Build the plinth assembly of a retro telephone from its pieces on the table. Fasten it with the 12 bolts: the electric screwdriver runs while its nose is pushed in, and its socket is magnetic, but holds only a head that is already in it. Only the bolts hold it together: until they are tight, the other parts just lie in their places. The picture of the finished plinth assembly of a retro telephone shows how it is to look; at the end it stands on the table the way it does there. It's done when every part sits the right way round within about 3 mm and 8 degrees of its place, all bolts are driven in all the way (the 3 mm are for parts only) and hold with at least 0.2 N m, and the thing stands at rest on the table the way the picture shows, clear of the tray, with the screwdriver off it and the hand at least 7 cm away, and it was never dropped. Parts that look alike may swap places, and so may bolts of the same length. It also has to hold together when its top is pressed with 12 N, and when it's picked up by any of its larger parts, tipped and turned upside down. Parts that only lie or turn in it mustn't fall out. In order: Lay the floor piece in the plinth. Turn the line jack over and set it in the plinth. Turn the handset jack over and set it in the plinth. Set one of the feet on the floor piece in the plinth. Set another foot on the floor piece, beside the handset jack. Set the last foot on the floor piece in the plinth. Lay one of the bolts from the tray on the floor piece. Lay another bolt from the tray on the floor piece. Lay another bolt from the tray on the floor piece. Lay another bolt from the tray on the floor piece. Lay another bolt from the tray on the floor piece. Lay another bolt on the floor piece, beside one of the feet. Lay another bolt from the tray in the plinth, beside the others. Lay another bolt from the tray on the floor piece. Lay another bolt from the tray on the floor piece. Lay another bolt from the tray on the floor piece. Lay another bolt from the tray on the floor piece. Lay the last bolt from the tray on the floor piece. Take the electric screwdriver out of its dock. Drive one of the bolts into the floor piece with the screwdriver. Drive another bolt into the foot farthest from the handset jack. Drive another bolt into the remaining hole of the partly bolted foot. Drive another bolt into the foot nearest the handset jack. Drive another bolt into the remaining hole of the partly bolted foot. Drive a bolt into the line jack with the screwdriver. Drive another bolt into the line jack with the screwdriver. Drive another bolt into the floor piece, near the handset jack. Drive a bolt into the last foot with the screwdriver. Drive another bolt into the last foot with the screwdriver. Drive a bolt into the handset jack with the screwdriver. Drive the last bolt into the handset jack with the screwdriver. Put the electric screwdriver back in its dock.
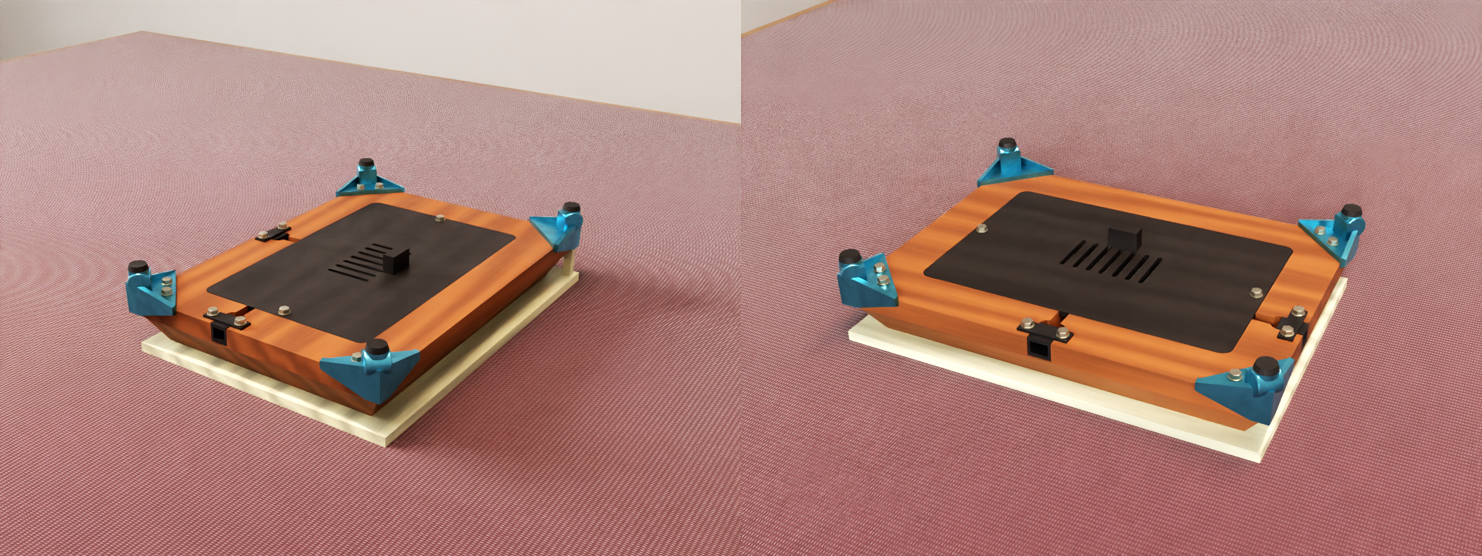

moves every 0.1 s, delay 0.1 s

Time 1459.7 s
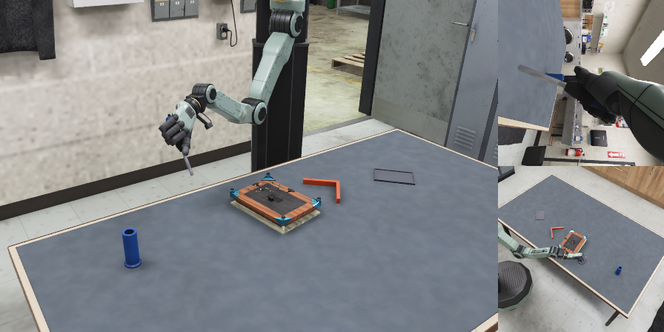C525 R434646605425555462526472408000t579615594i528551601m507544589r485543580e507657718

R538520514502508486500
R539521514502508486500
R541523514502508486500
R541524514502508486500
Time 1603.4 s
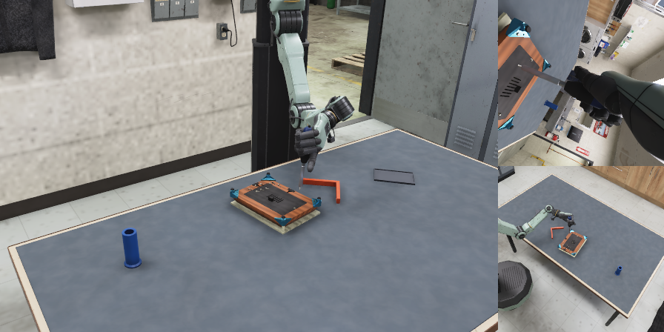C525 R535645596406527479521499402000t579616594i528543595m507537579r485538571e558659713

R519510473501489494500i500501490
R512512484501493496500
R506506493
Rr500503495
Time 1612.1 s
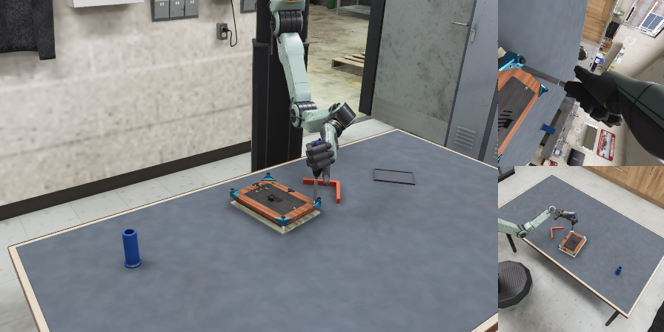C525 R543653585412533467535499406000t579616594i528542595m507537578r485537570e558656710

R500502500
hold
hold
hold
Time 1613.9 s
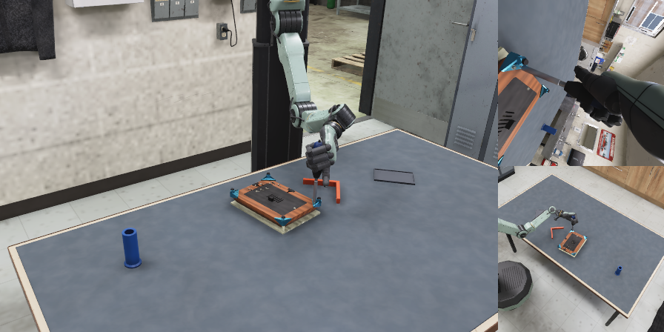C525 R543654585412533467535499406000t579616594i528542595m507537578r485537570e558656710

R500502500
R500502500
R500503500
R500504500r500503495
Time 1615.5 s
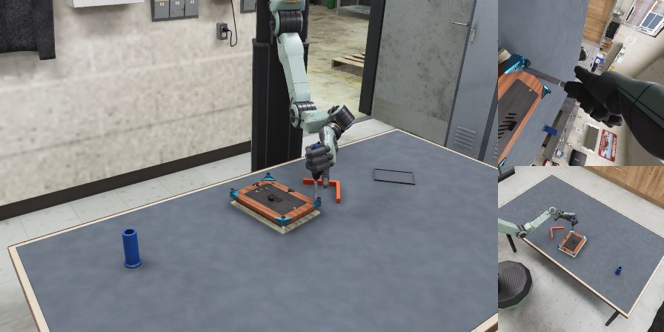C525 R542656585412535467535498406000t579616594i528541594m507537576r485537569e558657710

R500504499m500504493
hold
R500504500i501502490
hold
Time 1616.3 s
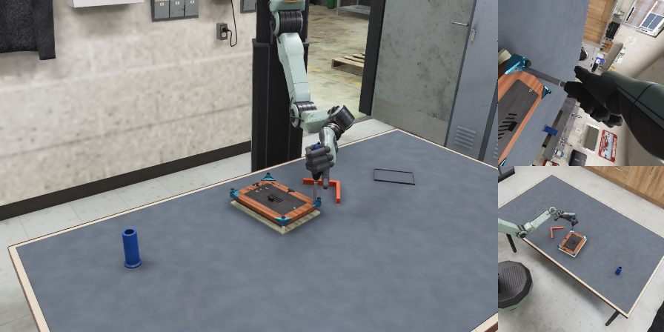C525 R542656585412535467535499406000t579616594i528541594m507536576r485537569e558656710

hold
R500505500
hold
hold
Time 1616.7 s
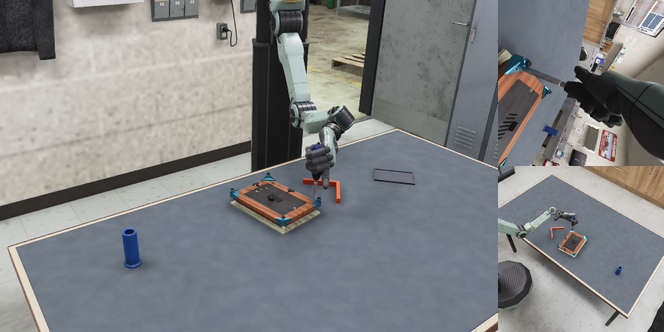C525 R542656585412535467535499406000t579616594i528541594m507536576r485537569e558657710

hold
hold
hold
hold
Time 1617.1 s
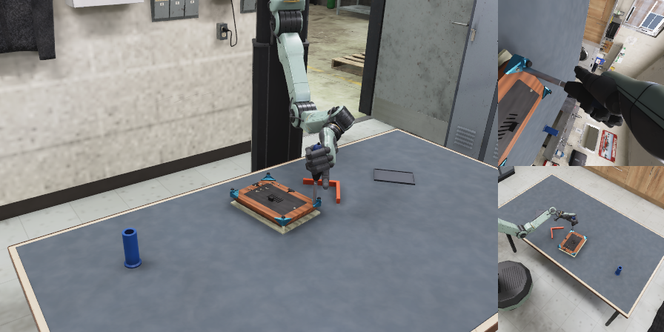C525 R542656585412535467535499406000t579616594i528541594m507536576r485537569e558657710

hold
hold
hold
hold
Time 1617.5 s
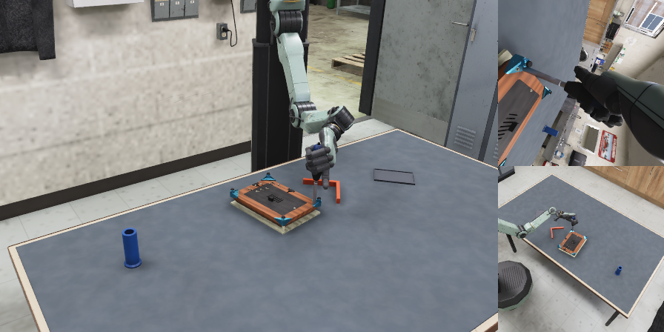C525 R542656585412535466535499406000t579616594i528541594m507536576r485537569e558657710

hold
hold
hold
hold
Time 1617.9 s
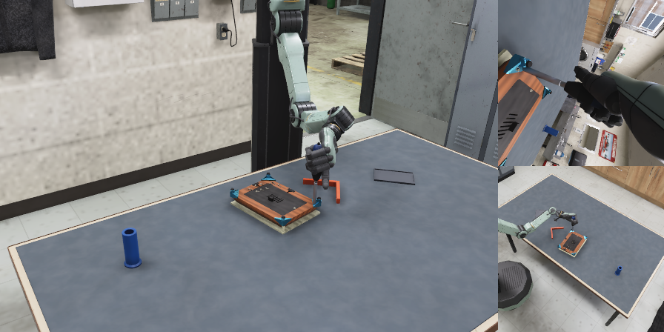C525 R542656585412535467535499406000t579616594i528541594m507536576r485537569e558657710

hold
hold
hold
hold
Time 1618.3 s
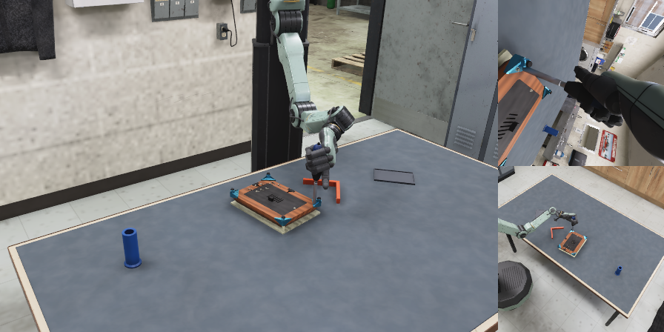C525 R542656585412535467535499406000t579616594i528541594m507536576r485537569e558657710

hold
hold
hold
hold
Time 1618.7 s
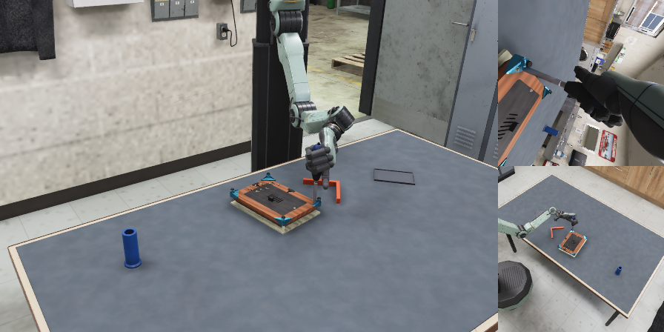C525 R542656585412535467535499406000t579616594i528541594m507536576r485537569e558657710

hold
hold
hold
hold
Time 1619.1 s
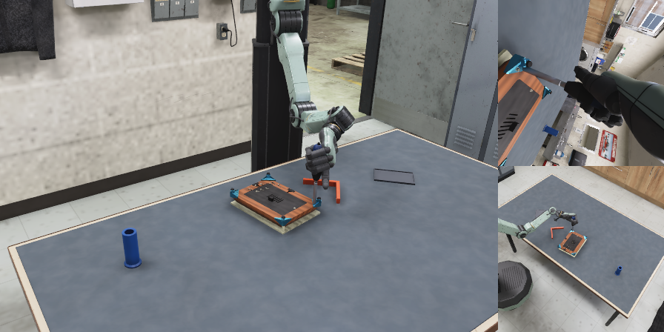C525 R542656585412535467535499406000t579616594i528541594m507536576r485537569e558657710

hold
hold
hold
hold
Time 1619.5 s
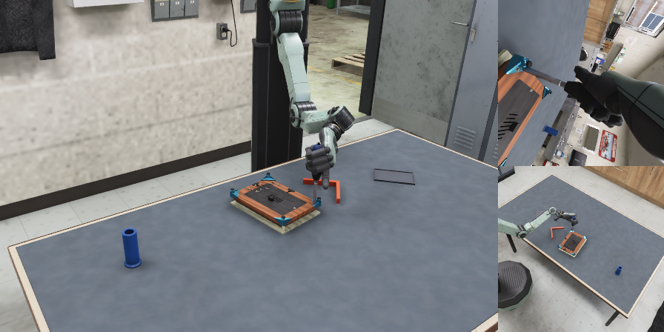C525 R542656585412535467535499406000t579616594i528541594m507536576r485537569e558657710

hold
hold
hold
hold
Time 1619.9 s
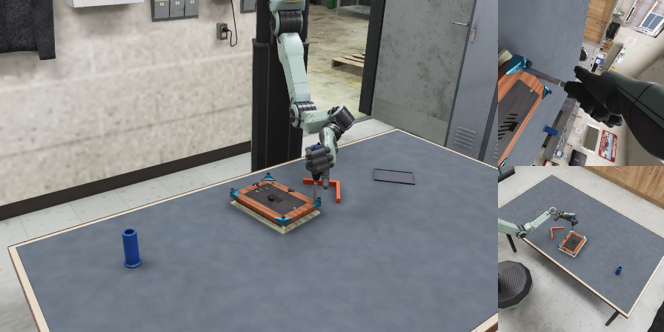C525 R542656585412535467535499406000t579616594i528541594m507536576r485537569e558657710

hold
hold
hold
R500502500
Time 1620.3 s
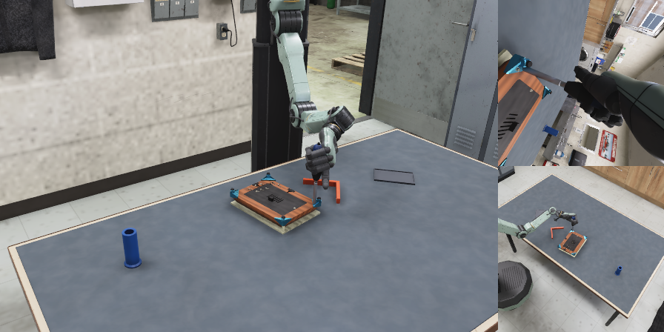C525 R542656585412535467535499406000t579616594i528541594m507536576r485537569e558657710

R501500500
R501499500
R500499501
R498500504497501499500
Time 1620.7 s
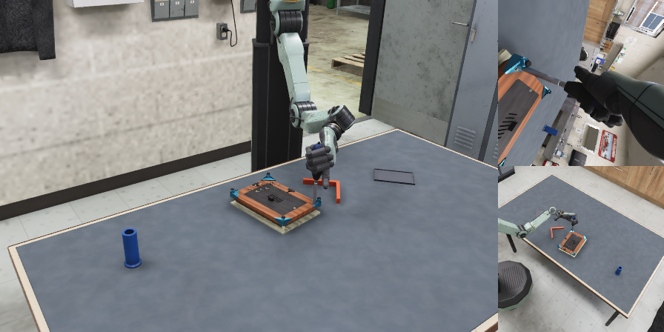C525 R542656585412535467535499406000t579616594i528541594m507536576r485537569e558656710

R495501508494501496500
R493501511491500494500
R492502512490500493500
R491502512490500493500
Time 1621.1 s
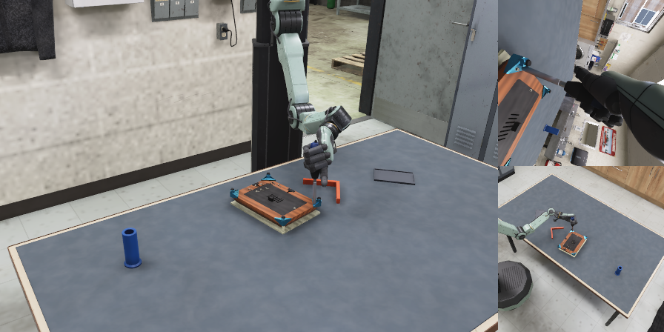C525 R541656588414536464534490407000t579616594i528541594m507536576r485537569e556660714

R491503512490501493500
R491504513489501493500
R492504513489500493500i500502490
R493504511491500494500
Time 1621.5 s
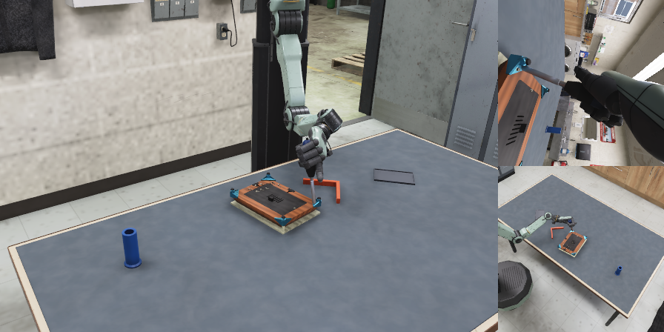C525 R537658593418539459532472410000t579615594i528541594m507536576r485537569e552666723

R494503508493500495500
R496497506496500497500
R496488505
R496476504500501499500
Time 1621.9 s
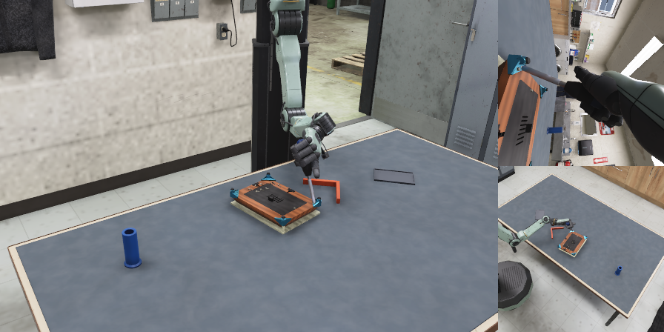C525 R535659596421540454530460413000t579615594i528541593m507536575r485537569e550669729

R495467504500503497500
R490461510499505495500
R485460518499507492500
R479467526498509489500
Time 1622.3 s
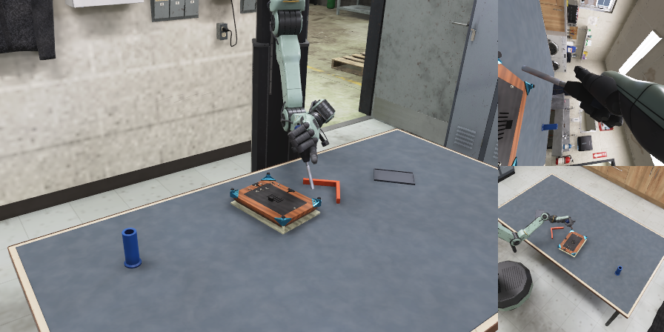C525 R532646599420542457525458413000t579615594i528541593m507536575r485537569e550668726

R475476531498511487500
R473487533498512486500
R474495533498512486500
R476503534498513486500
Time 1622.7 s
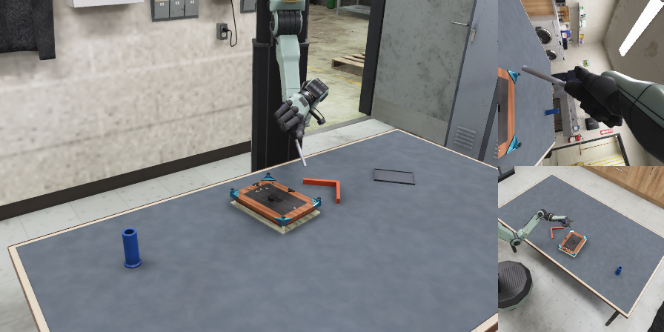C525 R522636612424555466504452412000t579616594i528541593m507536575r485537569e549668726

R477508534498513486500
R478514534498513486500
R479518534499513486500
R480526534499513487500
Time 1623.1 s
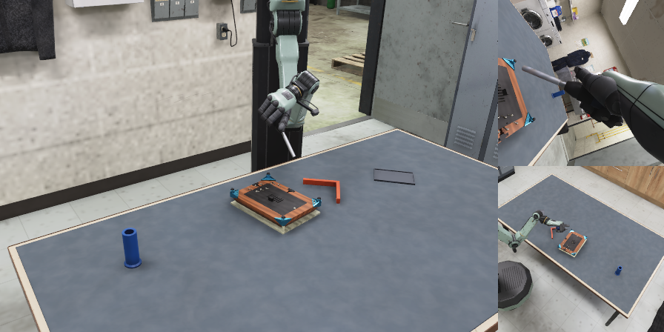C525 R512639627432569476479450416000t579616594i528541593m507536575r485536569e546670731

R482532532498512487500
R485537529498511488500
R488541526499510489500
R491544521500508492500
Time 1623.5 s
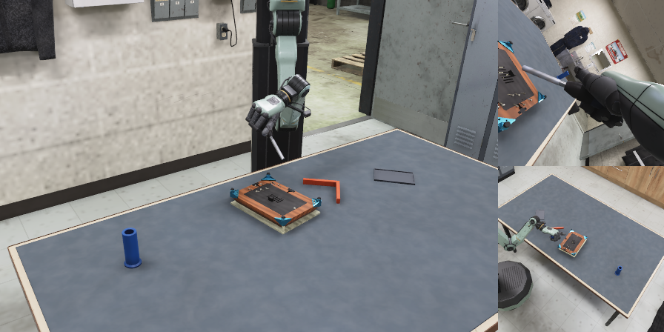C525 R504653641443581484456454423000t579616594i528541593m507536575r485536569e542674742

R494544515500505494500
R496540508499503496500
R498532503
R500518501500501499500
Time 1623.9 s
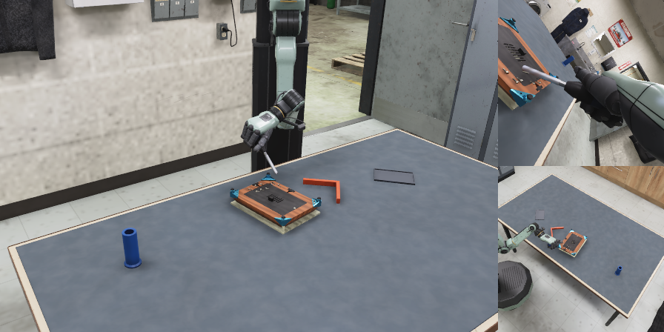C525 R501672648450586488445458428000t579616594i528541593m507536575r485536569e541677755

hold
hold
hold
hold
hold
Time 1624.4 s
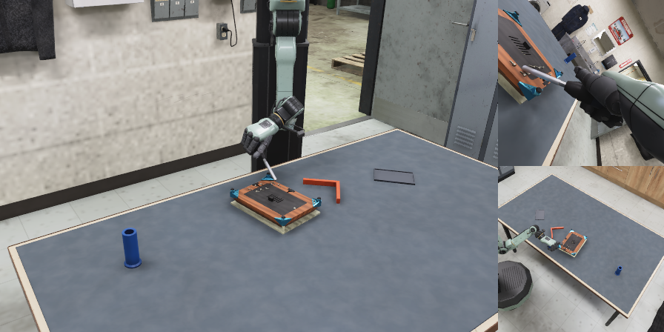C525 R501677648450586488444458428000t579616594i528541593m507536575r485536569e541677757

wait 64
R500500500
R501504498500499499500
R502507497500498499500
R502506496
R502504496
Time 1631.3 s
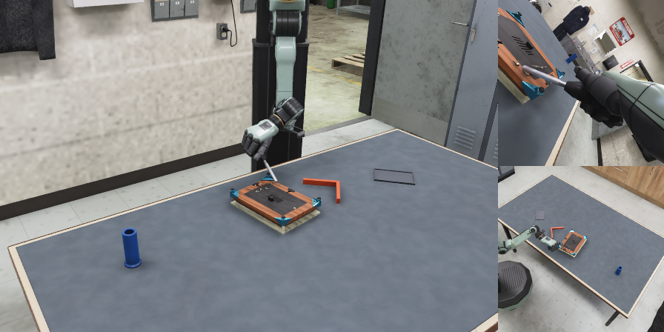C525 R502679647451586488445458427000t579616594i528541593m507536575r485536569e541677757

R503501496499499500500
R503500496
R504500495
R505500494
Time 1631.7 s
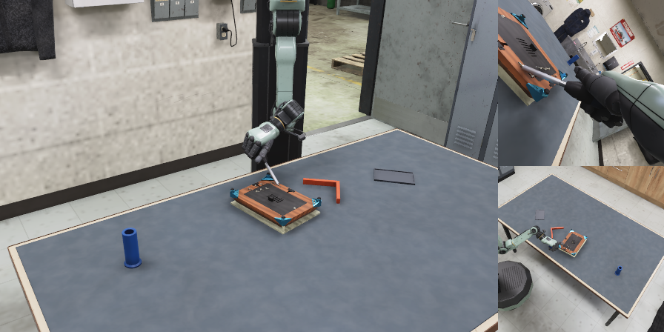C525 R503680645451586487446458427000t579616594i528541593m507536575r485536569e541677757

R506500492
R506500491
hold
R501499499
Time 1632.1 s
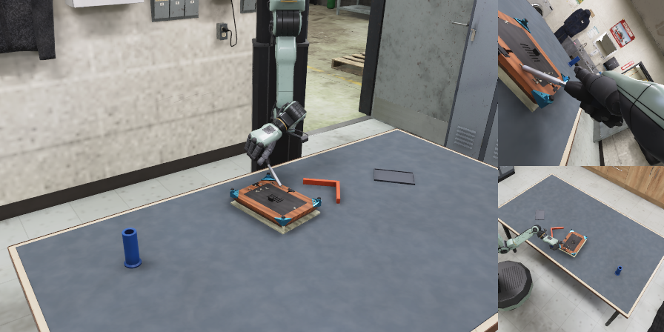C525 R505681642451586486446458427000t579616594i528541593m507536575r485536569e542677754

hold
R500499500501500500500
hold
hold
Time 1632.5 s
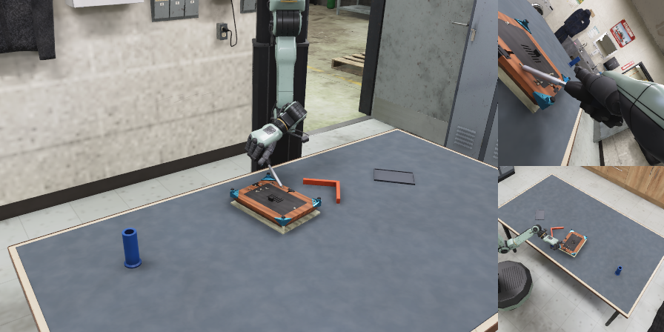C525 R505681642451586487446458427000t579616594i528541593m507536575r485536569e542677753

hold
hold
hold
hold
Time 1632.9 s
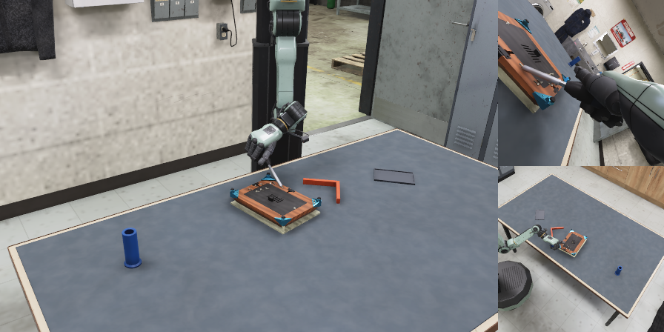C525 R505681642451586487446458427000t579616594i528541593m507536575r485536569e542677753

hold
hold
hold
hold
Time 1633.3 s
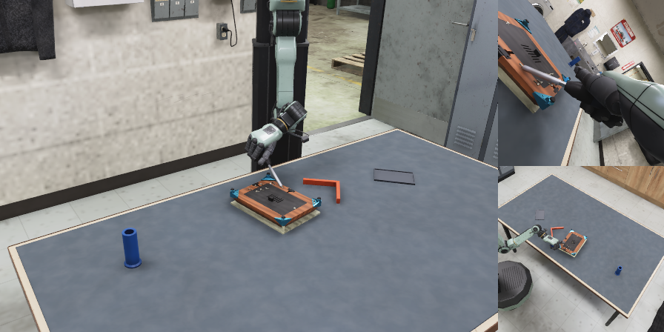C525 R505681642451586487446458427000t579616594i528541593m507536575r485536569e542677753

hold
hold
hold
hold
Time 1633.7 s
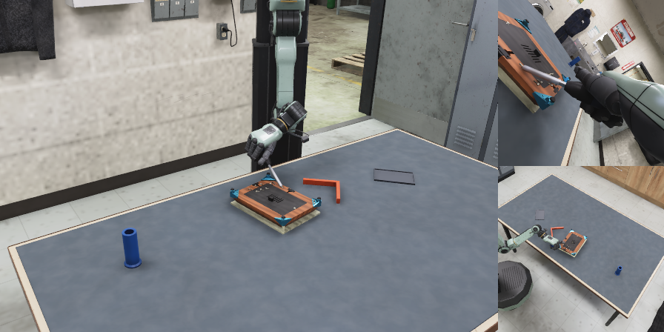C525 R505681642451586487446458427000t579616594i528541593m507536575r485536569e542677753

hold
hold
hold
hold
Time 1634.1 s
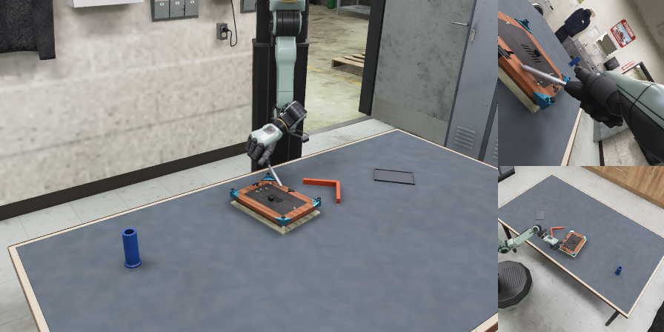C525 R505681642451586487446458427000t579616594i528541593m507536575r485536569e542677753

hold
hold
hold
hold
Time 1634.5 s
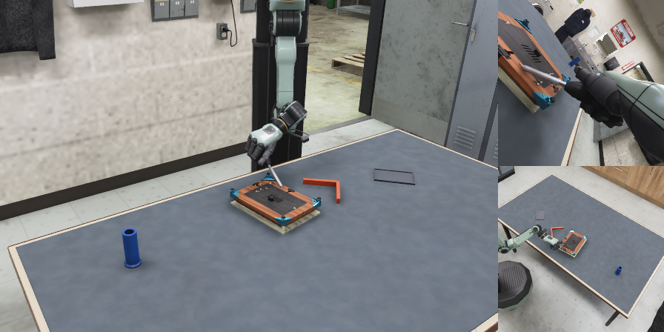C525 R505681642451586487446458427000t579616594i528541593m507536575r485536569e542677753

hold
hold
hold
hold
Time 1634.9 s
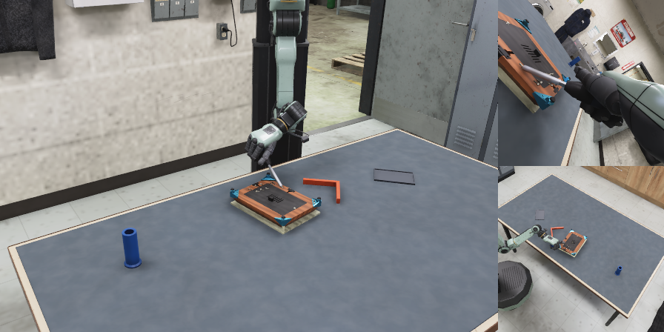C525 R505681642451586487446458427000t579616594i528541593m507536575r485536569e542677753

hold
hold
hold
hold
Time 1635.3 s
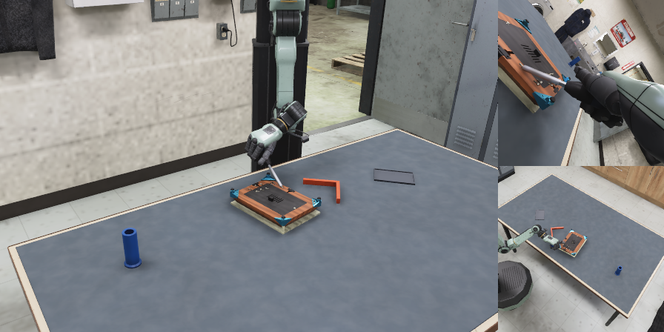C525 R505681642451586487446458427000t579616594i528541593m507536575r485536569e542677753

hold
hold
hold
hold
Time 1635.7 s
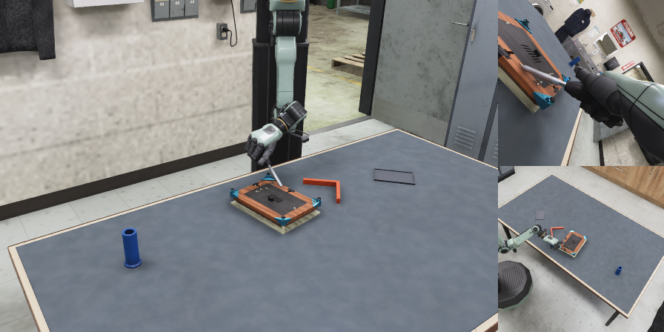C525 R505681642451586487446458427000t579616594i528541593m507536575r485536569e542677753

hold
hold
hold
hold
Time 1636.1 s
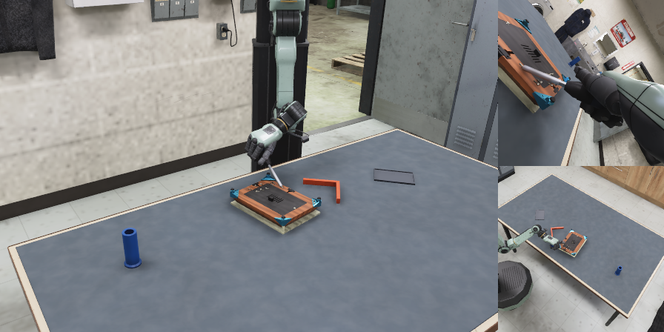C525 R505681642451586487446458427000t579616594i528541593m507536575r485536569e542677753

hold
hold
hold
hold
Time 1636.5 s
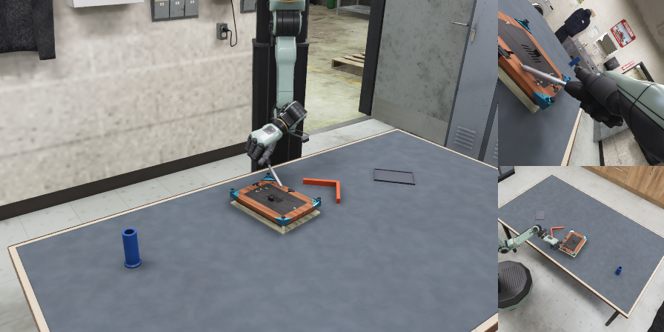C525 R505681642451586487446458427000t579616594i528541593m507536575r485536569e542677753

hold
hold
hold
R501500499
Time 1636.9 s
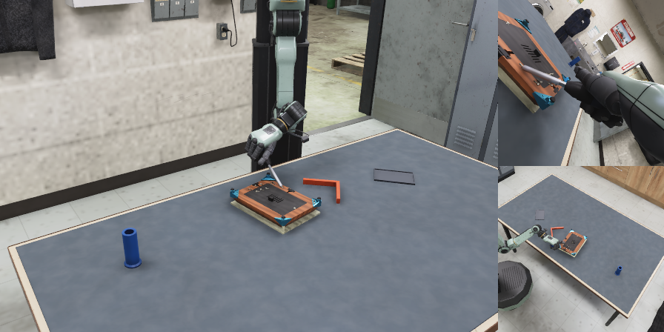C525 R505681642451586487446458427000t579616594i528541593m507536575r485536569e542677753

R502500497
R504499494500499500500
R505499492
R505499491501499500500
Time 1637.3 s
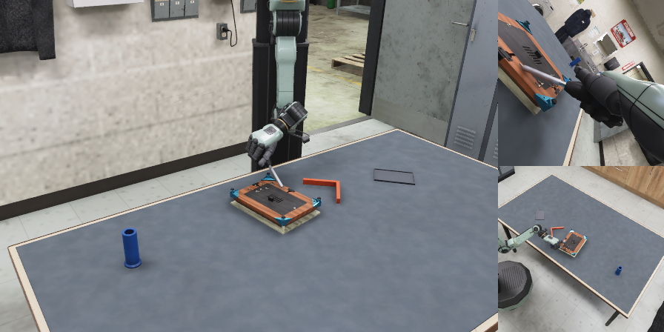C525 R506681640451586486446458427000t579616594i528541593m507536575r485536569e542677752

R504499493501499501500
R504498494502499501500
R504496495503499501500i501501490
R504495495503500502500
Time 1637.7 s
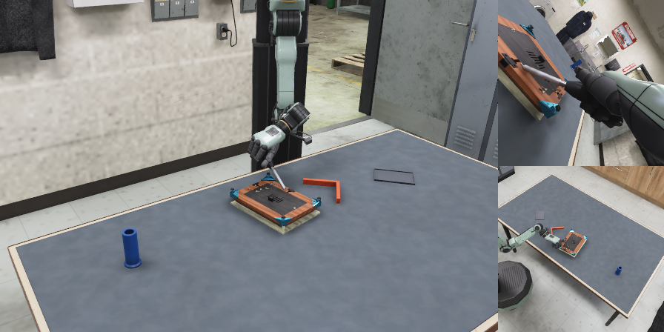C525 R508680637451586487448459426000t579616594i528541593m507536575r485536569e542676749

R504492495505500504500
R504488494508500506500r500504495
R504487493510500506500
R505486492510500507500
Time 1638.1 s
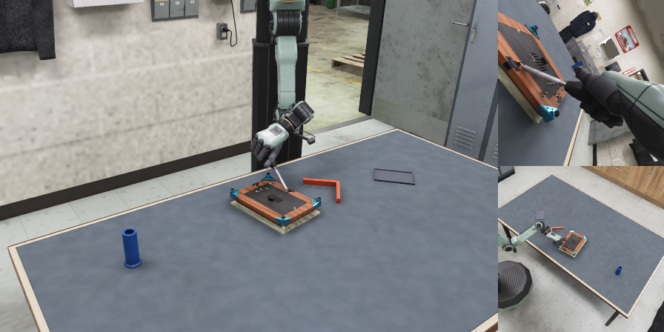C525 R510677635446584494450462422000t579616594i528541593m507536575r485536568e544674743

R507485491511500508500
R509484490512500509500
R510483488514500509500
R511482487515500510500
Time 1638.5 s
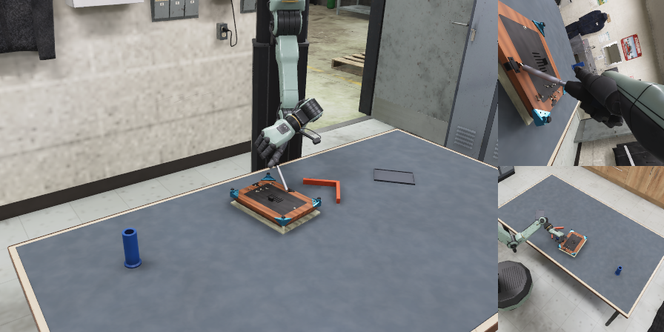C525 R512670632436577507454469417000t579616594i528541592m507536575r485536568e547670732

R512481485515500510500r499504495
R513481484515500510500
R512482483515500510500
R512484482514500510500
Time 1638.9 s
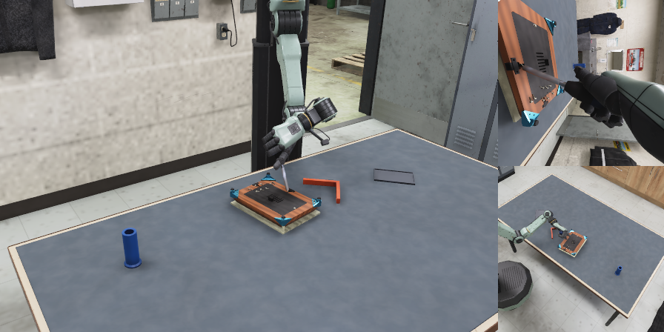C525 R516662626425562523458482411000t579616594i528540592m507536575r485536568e552663718

R513486482514500510500
R515487482514499510500
R514490482513499510500
R513492483511500509500
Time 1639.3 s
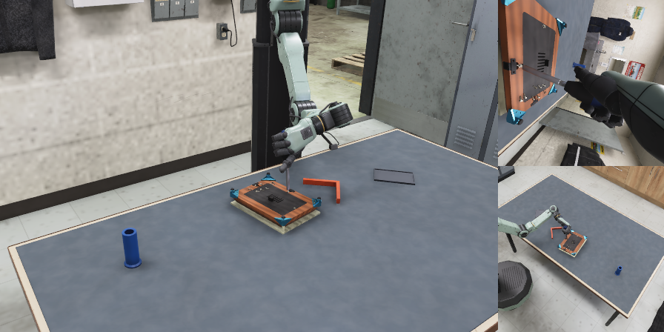C525 R522655619416542535459496409000t579616594i528540592m507536575r485536568e558653706

R510494487509500507500
R506496492506499504500
R502498496
hold
